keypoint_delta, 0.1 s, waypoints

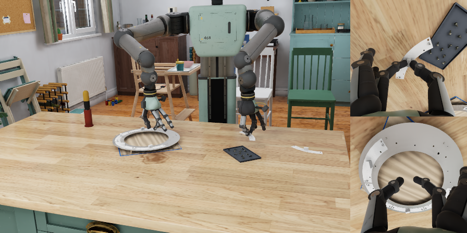R -129 557 1733, 0 100 0, 78 0 -63, 20, tips 0 -20 145, 23 102 129, 0 18 146, -23 101 131. L 300 557 1608, 5 100 2, -74 5 -68, 3, tips 0 11 144, 23 -78 145, 0 -9 146, -23 -78 145. Base. Camera 622, -1 28 96, 100 4 0

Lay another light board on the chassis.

R500500500497500503504500497t500500500i500500500m500499500r500502498 L500500500503500504497500498t500493497i500500500m500512495r500500500 B501500432
